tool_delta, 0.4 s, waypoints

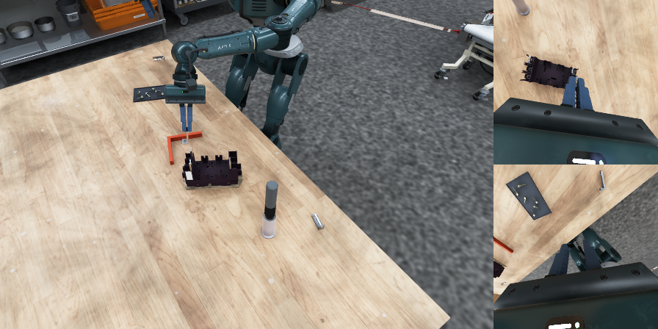R -394 606 1380, 26 97 1, -5 0 100, 28. L -179 662 741, -3 88 -47, -99 -9 -10, 4. Base. Camera 1654, 0 75 67, 100 0 0

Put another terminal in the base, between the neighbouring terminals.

R500500499500499500500 L478501551505504507496 B500500500
